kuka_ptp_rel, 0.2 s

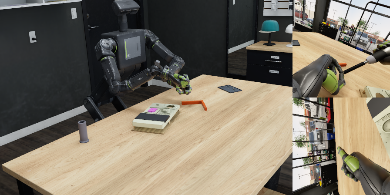R joints 39 19 -19 88 14 -43 149, 714 -189 225, 80 56 23, 55 -51 -67, 0, tips 66 95 80, 22 37 74, 5 32 69, -11 31 68, -28 42 73. L joints 55 8 -80 83 -15 -65 145, 606 -102 73, 58 -64 -50, -78 -60 -14, 0, tips 18 -39 106, 19 -51 108, 7 -44 67, -10 -41 60, -21 -40 54. Torso joints 338. Base. Camera 1712 -1724 731, -62 71 -32, 76 64 -6

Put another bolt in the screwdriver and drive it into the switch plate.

L: PTP_REL {A1 -0.06, A2 -0.12, A3 -0.13, A4 -0.19, A5 -0.54, A6 -0.03, A7 0.14}
